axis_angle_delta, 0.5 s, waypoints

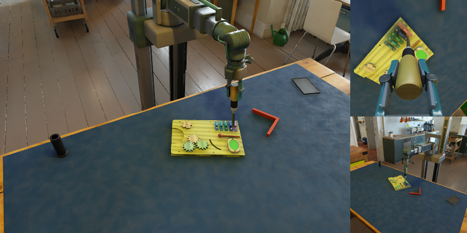R 665 -9 214, 13 4 -99, 93 34 14, 34. Base. Camera 1320 -602 872, -66 33 -67, 45 90 0

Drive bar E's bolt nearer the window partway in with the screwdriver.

position: 1.7 0.0 0.4; rotation: -0.33 0.94 -0.07 7.4; gripper: 2.4
base: 0.0 0.0 0.0
